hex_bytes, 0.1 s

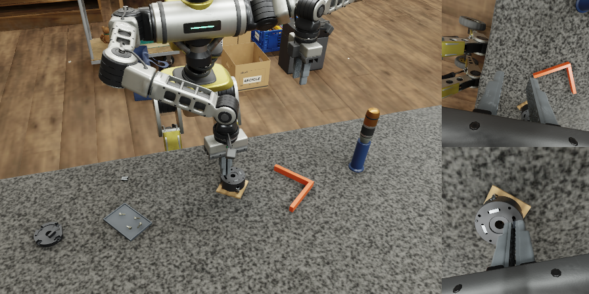R 19 759 811, 0 100 0, -93 1 -36, 4. L 241 573 1019, 0 100 0, 33 0 -94, 31. Base. Camera 842, 0 64 77, 100 -1 0

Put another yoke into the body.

7FF8008007FB80D7F5FF5800800800800800800B6A800800800
